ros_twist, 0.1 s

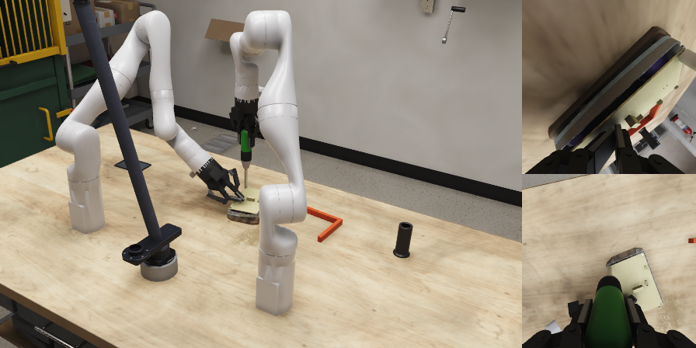R 473 29 217, 2 1 -100, -18 -98 -2, 36. L 379 3 53, 19 -73 -66, 80 -27 54, 12. Camera -912 -861 917, 77 46 -45, 52 -85 2

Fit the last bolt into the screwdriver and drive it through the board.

right_twist: {linear: {x: 0.000, y: 0.010, z: 0.042}, angular: {x: 0.00, y: 0.00, z: 0.09}}
right_gripper: {position: 0.026}
left_twist: {linear: {x: 0.000, y: 0.000, z: 0.000}, angular: {x: 0.00, y: 0.00, z: 0.00}}
left_gripper: {position: 0.006}
